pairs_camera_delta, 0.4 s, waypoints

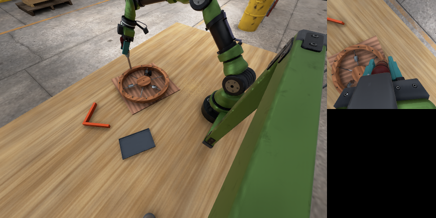R -221 -334 658, -39 61 69, -34 -79 50, 39. Camera 534, 0 -55 -83

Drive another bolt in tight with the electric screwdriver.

position x=+1 y=+6 z=+9 rotation rx=+0.0 ry=+0.1 rz=-0.2 grip=-10
